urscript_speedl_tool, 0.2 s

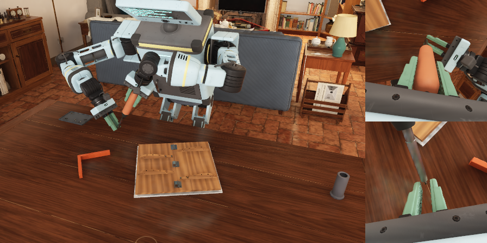R -298 715 1204, 52 80 -30, -50 0 -87, 16. L -209 561 1152, -44 86 25, -82 -50 28, 32. Base. Camera 784, 0 50 87, 100 -1 0

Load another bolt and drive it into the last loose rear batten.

speedl(in_tool([0.000, 0.000, 0.000, 0.00, 0.00, 0.00]), a=5) # right
rq_move(217) # right
speedl(in_tool([0.000, 0.000, 0.000, 0.00, 0.00, 0.00]), a=5) # left
rq_move(254) # left
set_base([0.000, 0.000, 0.00])
